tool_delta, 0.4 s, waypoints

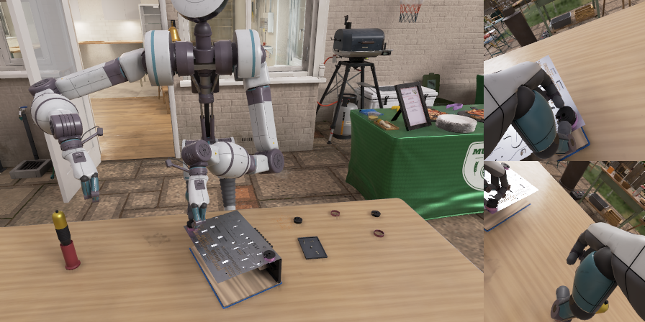R -500 548 908, 0 100 0, 53 0 -85, 28, tips 24 24 133, 25 92 135, 9 55 93. L -174 660 912, -15 98 -9, -39 3 92, 16, tips 24 -31 133, 26 -80 135, 9 -54 87. Base. Camera 782, 0 42 91, 100 1 0

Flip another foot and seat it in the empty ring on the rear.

R499499500500500500501t500499500i500500500m500500499 L501503502500490500499t501499500i501501499m500500500 B500500500
